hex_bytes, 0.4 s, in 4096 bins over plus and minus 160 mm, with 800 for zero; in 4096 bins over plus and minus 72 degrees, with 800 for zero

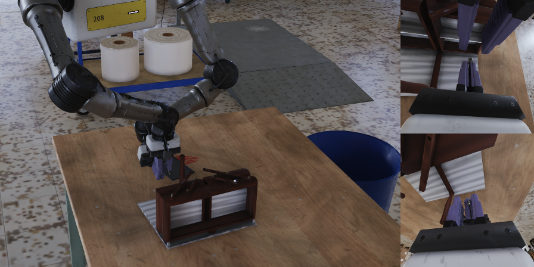R -92 993 1677, 0 100 1, -94 1 -35, 20. L -105 1046 1713, 32 48 -82, -93 0 -36, 2. Base. Camera 1174, 1 46 89, 100 -2 0

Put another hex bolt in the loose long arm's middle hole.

7AD7FD8DE800800800C96800800800800800800F56800800800
